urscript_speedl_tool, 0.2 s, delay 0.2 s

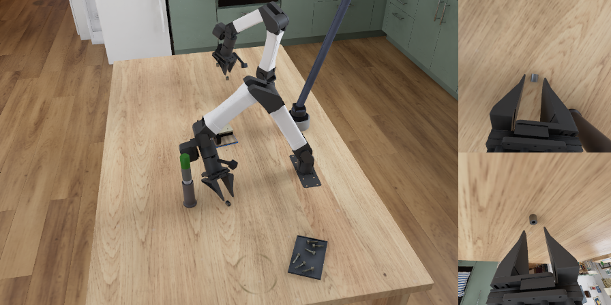R -45 1018 2039, -30 93 22, -63 -1 -78, 34. L -43 1025 1116, 26 87 -42, -86 1 -51, 34. Camera 1064, -2 60 80, 100 4 0

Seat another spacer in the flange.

speedl(in_tool([0.035, 0.000, 0.068, 0.03, 0.05, -0.04]), a=5) # right
rq_move(139) # right
speedl(in_tool([-0.029, 0.002, 0.045, 0.02, -0.03, -0.02]), a=5) # left
rq_move(138) # left
